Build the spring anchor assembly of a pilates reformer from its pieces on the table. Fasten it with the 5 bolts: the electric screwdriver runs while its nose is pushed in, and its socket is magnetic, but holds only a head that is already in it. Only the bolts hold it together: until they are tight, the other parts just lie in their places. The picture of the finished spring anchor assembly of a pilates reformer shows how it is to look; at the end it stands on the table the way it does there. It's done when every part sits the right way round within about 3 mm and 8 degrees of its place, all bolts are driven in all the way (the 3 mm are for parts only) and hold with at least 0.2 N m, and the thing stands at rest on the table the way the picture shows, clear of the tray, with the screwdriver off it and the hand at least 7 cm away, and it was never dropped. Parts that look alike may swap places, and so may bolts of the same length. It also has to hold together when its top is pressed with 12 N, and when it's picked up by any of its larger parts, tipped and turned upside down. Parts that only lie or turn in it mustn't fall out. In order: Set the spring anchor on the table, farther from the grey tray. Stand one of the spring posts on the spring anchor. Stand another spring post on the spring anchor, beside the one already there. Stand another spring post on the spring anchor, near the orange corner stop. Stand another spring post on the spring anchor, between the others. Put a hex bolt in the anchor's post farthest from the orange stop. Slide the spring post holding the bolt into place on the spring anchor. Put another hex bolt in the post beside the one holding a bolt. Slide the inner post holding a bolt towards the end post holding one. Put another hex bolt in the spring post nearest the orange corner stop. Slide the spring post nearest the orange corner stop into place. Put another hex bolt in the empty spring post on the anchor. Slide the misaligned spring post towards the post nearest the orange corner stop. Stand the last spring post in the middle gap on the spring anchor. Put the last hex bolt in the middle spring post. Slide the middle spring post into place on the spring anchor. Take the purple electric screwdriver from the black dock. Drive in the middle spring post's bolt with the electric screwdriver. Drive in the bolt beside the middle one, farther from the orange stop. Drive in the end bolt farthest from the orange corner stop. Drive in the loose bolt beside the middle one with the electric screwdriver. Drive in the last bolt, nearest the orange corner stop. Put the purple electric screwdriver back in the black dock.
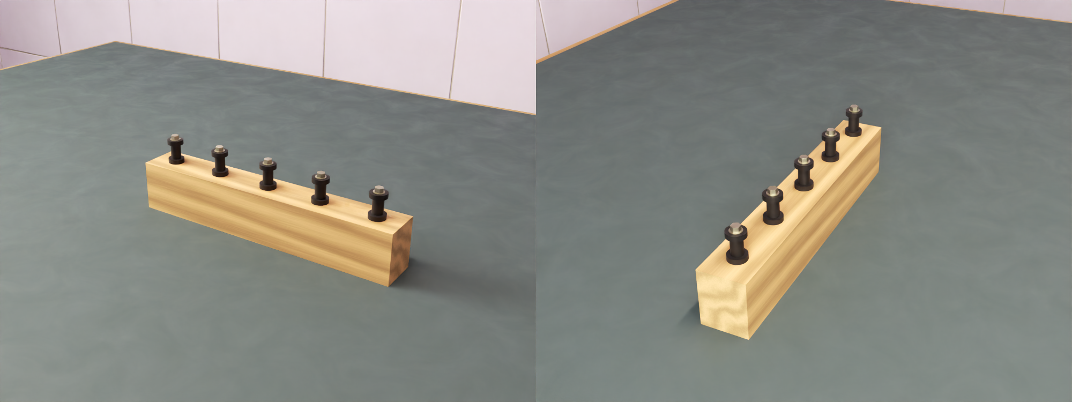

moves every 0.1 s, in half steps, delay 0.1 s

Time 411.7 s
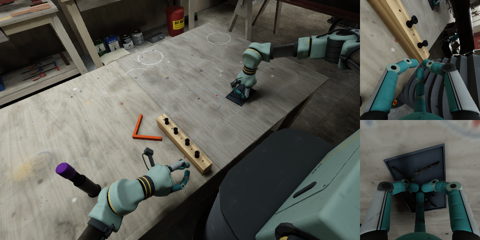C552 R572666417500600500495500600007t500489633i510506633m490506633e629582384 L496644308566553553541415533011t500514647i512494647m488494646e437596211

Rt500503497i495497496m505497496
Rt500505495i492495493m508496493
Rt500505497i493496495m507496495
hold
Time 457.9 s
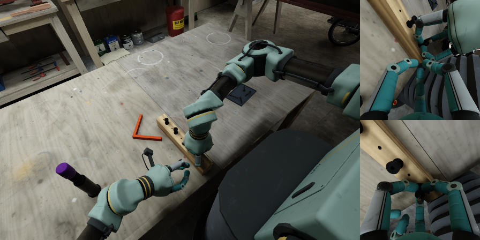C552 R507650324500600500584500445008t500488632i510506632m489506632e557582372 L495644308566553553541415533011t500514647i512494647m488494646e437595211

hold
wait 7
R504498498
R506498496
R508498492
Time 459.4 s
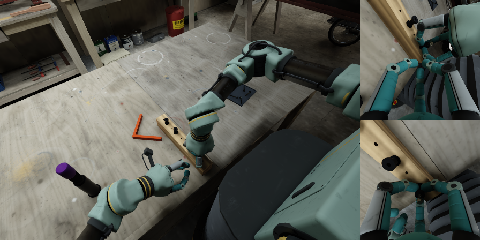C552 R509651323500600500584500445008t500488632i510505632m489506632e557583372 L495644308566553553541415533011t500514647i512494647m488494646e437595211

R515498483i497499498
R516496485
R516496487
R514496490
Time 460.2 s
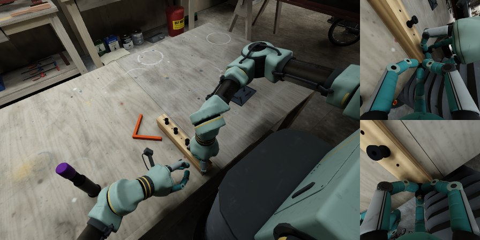C552 R512650319500600500584500445008t500488632i510506632m489506632e557583372 L495644308566553553541415533011t500514647i512494647m488494646e437595211

hold
hold
hold
hold
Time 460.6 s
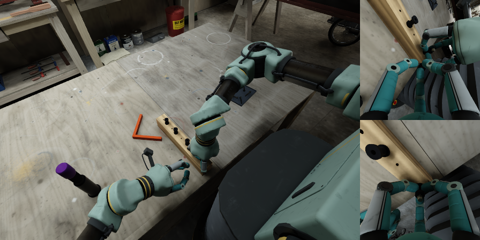C552 R512650319500600500584500445008t500488632i510506632m489506632e557583372 L495644308566553553541415533011t500514647i512494647m488494646e437595211

hold
hold
hold
hold
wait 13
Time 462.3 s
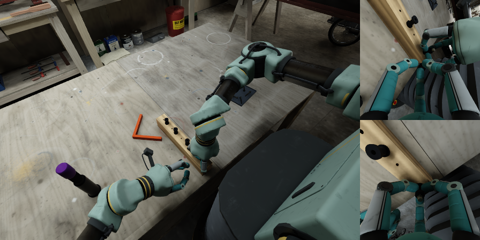C552 R512650319500600500584500445008t500488632i510506632m489506632e557583372 L495644308566553553541415533011t500514647i512494647m488494646e437595211

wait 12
Rm504499498
Rt500501500i498499499m502499499
Ri499500500m501500500
Rt500499500i501500500m499500500
Rt500497500i502501500m498501500
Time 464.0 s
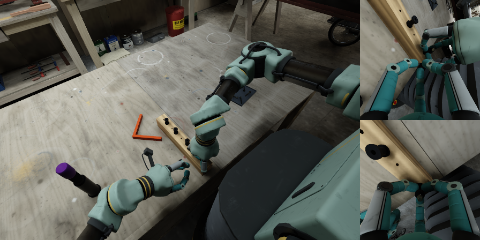C552 R512650319500600500584500445008t500488633i510506632m489506632e557583372 L495644308566553553541415533011t500514647i512494647m488494646e437595211

Rt500496499i503502499m497502499
Rt500494500i505503500m495503500
Rt500494500i506504500m495503500
Ri505503501m496502501
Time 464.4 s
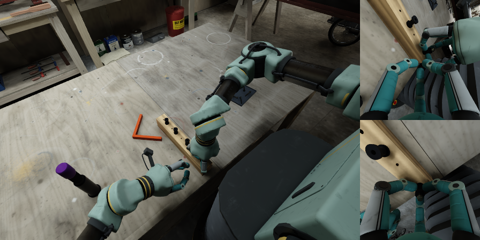C552 R512650319500600500584500445015t500484632i513508632m486508632e557583372 L495644308566553553541415533011t500514647i512494647m488494646e437595211

hold
Rt500499500
Rm499501500
hold
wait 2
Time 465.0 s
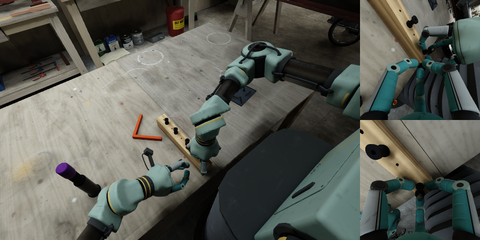C552 R512650319500600500584500445026t500479632i518510632m482511632e557583372 L495644308566553553541415533011t500514647i512494647m488494646e437595211

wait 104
R502496500 L502498502
R502490500 L496496510
R502480500 L487496524
R502462500 L470494547500502502500
R500444502 L458496565
R504432508 L456496566
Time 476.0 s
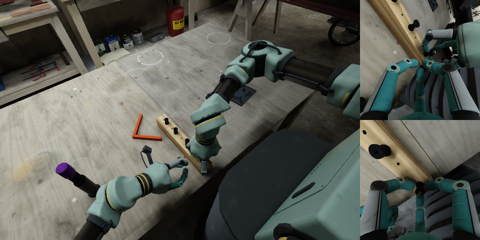C552 R512647319500600500584500445026t500479632i518510632m482511632e556580372 L493643312566553553542415533011t500514647i512494647m488494646e436597215

R513430516t500505500i496498500m504498500 L464496555
R527440537500494500500 L477496533
R544456559500488500500i496498500m504498500
R559472588500474500500t500500499i499499499m501499499 L498496506
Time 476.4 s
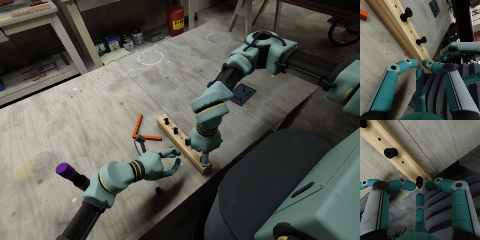C552 R513639321500600500584500446020t500483632i516509632m484509632e558575374 L487643319567553552542415533011t500514647i512494647m488494646e436598221

R570486610500460500500t500502498i496497497m504497497
R578500619498446500500t500505497i493496495m507496495
R582508623500438500500t500506497i492495495m508495495
R586512625500432500500m506497497
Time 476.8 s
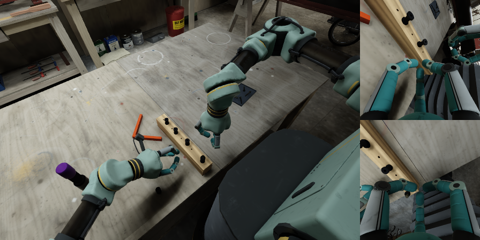C552 R524636338500600500594500465008t500487630i510506629m490506629e579568384 L487643320567553552542415533011t500514647i512494647m488494646e436598221

R588512627500430500500t500503499i496498499
R590510629500430500500t500496504i505504505m495503505
R590510629500430500500
R588508629500428500500m495503504
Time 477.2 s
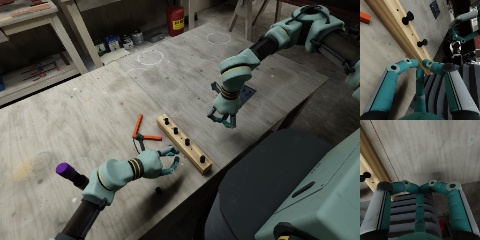C552 R535638354500600499600500496003t500490629i508504629m492504629e596565388 L487643320566553552542415533011t500514647i512494647m488494646e436598221

R586510629500428500500
R586510625500428500500
R584510621500428500500
R580514619502428500500
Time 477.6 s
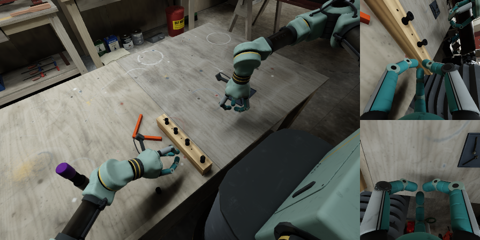C552 R548640374500600499595500532013t500485633i512507632m487507632e615561388 L487643320566553552542415533011t500514647i512494647m488494646e436598221

R578514621502428500500
R578514625502428500500
R580510625500430500500
R582508627500428500500
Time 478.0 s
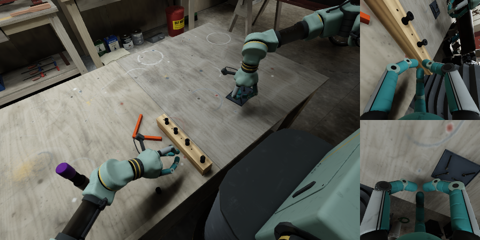C552 R560642392500600499576500565013t500485633i512507632m487507632e627560386 L487643320566553552542415533011t500514647i512494647m488494646e436598221

R584508625500430500500
R580510623502430500500
R574516616502434500500
R561530596502444500500
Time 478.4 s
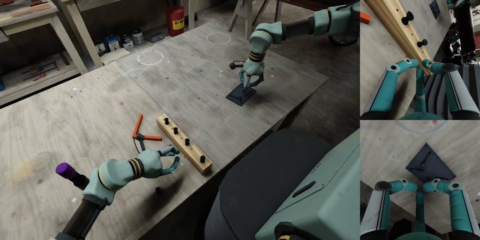C552 R573644412500600499548501588013t500485633i512507632m487507632e633560385 L487643320566553552542415533011t500514647i512494647m488494646e436598221

R548544572502456500500
R532550545502472500500
R517546523
R508532508
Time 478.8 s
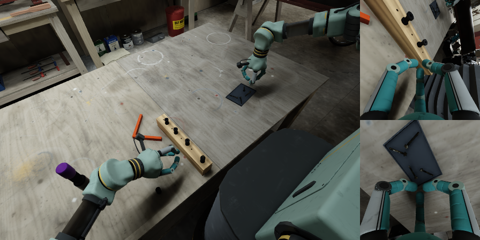C552 R581650425500600499524501597013t500485633i512507632m487507632e633564385 L487643320566553552542415533011t500514647i512494647m488494646e436598221

hold
hold
hold
R500498498
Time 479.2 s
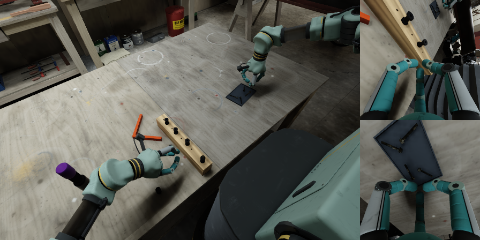C552 R582654426501600500521500598013t500485633i512507632m487507632e632566385 L487643320566553552542415533011t500514647i512494647m488494646e436598221

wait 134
R498500496
R492508494
R484520491
R474532487
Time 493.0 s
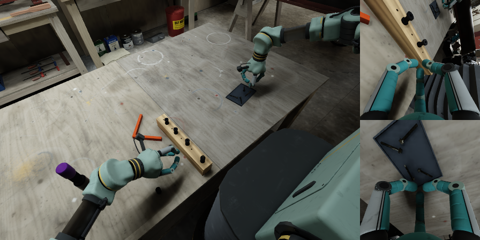C552 R582655426500600500521500598013t500485633i512507632m487507632e632566385 L487643320566553552542415533011t500514647i512494647m488494646e436598221

R472536487
R474538489
R482532491
R492528492
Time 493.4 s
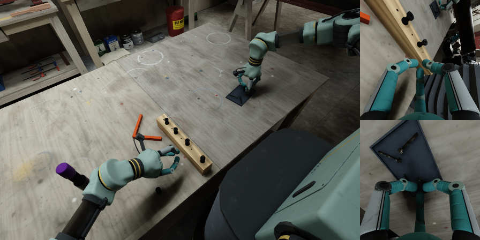C552 R578660425501600500521500598013t500485633i512507632m487507632e628569386 L487643320566553552542415533011t500514647i512494647m488494646e436598221

R498522496
R500520496
R498516498
R498510498
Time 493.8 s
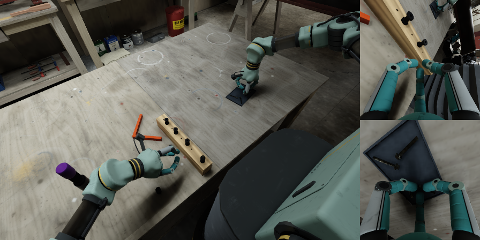C552 R577664424501600500521500598013t500485633i512507632m487507632e626572386 L487643320566553552542415533011t500514647i512494647m488494646e436598221

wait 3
Rt500499500i501500500
hold
Rt500499501i501500501
Ri501500501
Rm499501501
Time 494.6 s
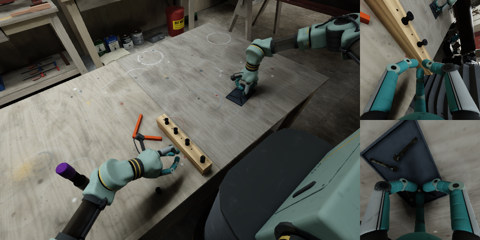C552 R576666424500600500521500598014t500485632i513507632m487507632e626572386 L487643320566553552542415533011t500514647i512494647m488494646e436598221

Rt500499501
hold
Ri502500501
Rm499501501
hold
Ri501501501
hold
Rt500498501
hold
R502502498
Rt500499502i501501502m499501502
hold
R502504498
Rt500499501
Rm499501501
R502506498
Ri502501501
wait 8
Rm500501501
hold
hold
hold
hold
hold
Ri502502501
hold
Rt500500501i501501501
Rt500505500i496498500m504498500
hold
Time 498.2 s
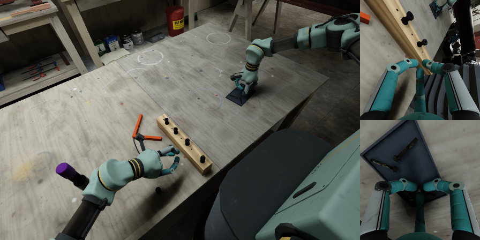C552 R576666424500600500521500598015t500485633i513508633m487508633e625573386 L487643320566553552542415533011t500514647i512494647m488494646e436598221

Rt500505500i496497500m504497500
Rt500499500m500500501
Rt500501499i498498498m502499498
Rt500503497i495497496m505497496
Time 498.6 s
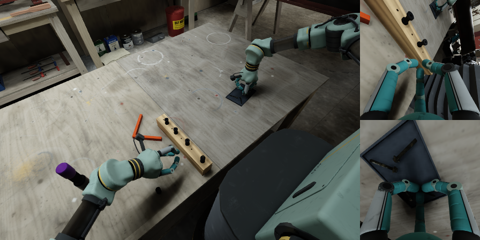C552 R576666424500600500521500598007t500489633i510506633m490506633e625573386 L487643320566553552542415533011t500514647i512494647m488494646e436598221

Rt500506496i493496494m508496494
Rt500505497
Ri494496497m506496497
Rt500504498m505496497
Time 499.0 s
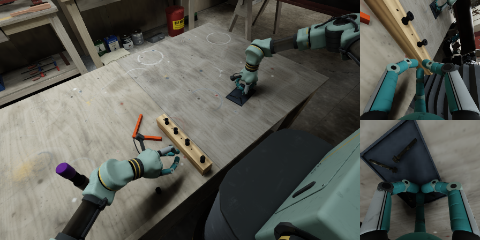C552 R576666424500600500521500598005t500490631i509506631m492506631e625573386 L487643320566553552542415533011t500514647i512494647m488494646e436598221

Ri495496497
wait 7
Rm505495496
hold
hold
hold
hold
hold
Rt500506497i494495495m506494495
R504498498i493494494m507494494
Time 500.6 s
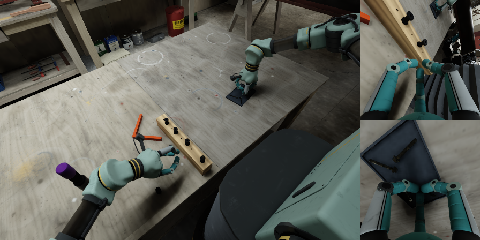C552 R576666424500600500521500598005t500490631i509506631m491505631e625573386 L487643320566553552542415533011t500514647i512494647m488494646e436598221

R504490498i494495495m506494495
R502470498t500505497i495495496m505495496
R500444496t500505498i496496497
R496412496498502502500t500504498i497497498m503497498
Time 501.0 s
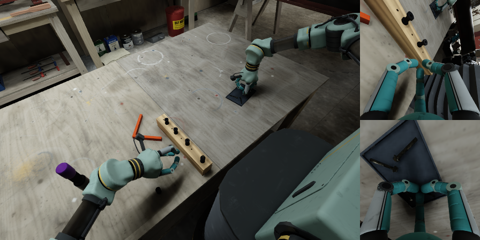C552 R577665424501600500521500598004t500489631i509505631m491505631e626572386 L487643320566553552542415533011t500514647i512494647m488494646e436598221

R492394488496502504500
R479394475490506510500
R462406455485510517500t500503498i498497498
R444428430477516525500m503497498
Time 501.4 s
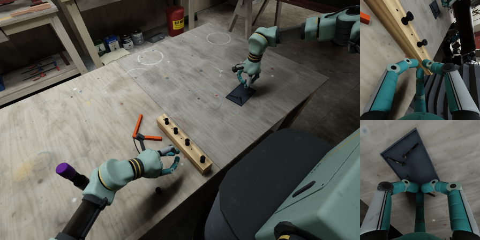C552 R574650422497600498523503597005t500489632i509505631m491505632e630564386 L487643320566553552542415533011t500514647i512494647m488494646e436598221

R429448410469520531500m502497498
R419462399465522535500
R414470395461524537500
R412472395459524537500
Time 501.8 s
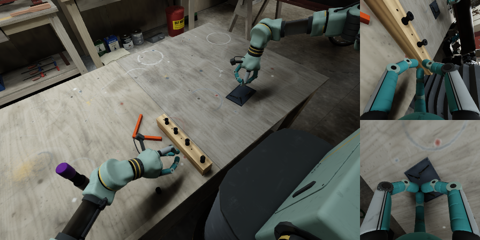C552 R565642412483598486530518594005t500489632i509505632m491505632e633564385 L487643320566553552542415533011t500514647i512494647m488494646e436598221

R412474393457524535500t500504497
R410474391457522535500
R408474391455522534500e494536500
R406474391455522534500
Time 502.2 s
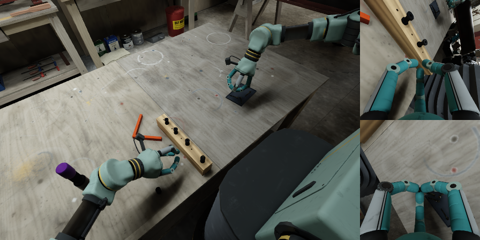C552 R551639395463588470535543583005t500489632i509505632m491505632e635569384 L487643320566553552542415533011t500514647i512494647m488494646e436598221

R406474389453520532500m503496497
R406474389451518532500
R408474387451518532500
R412478387449516532500
